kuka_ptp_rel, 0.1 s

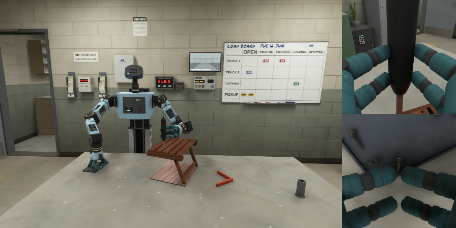R joints 64 16 -77 50 67 -78 -110, 579 -142 8, 0 0 -100, -81 59 0, 3, tips 19 -10 109, 19 9 109, -19 10 109, -19 -10 109. L joints 33 33 0 71 104 -51 22, 684 318 302, 79 -62 0, -62 -79 0, 20, tips 19 22 131, 19 -14 128, -19 -15 128, -19 21 131. Torso joints 689. Base. Camera 1825 424 625, -98 -6 -18, -6 100 0

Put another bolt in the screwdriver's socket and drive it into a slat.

R: PTP_REL {A1 0.01, A2 -0.05, A3 -0.01, A4 -0.06, A5 0.00, A6 0.00, A7 -0.01}
L: PTP_REL {A1 0.03, A2 -0.01, A3 0.01, A4 -0.07, A5 0.02, A6 -0.03, A7 -0.04}
L: GRIP(5.0)
L: SET_middle({middle_x 0.0, middle_y -1.4, middle_z 0.5})
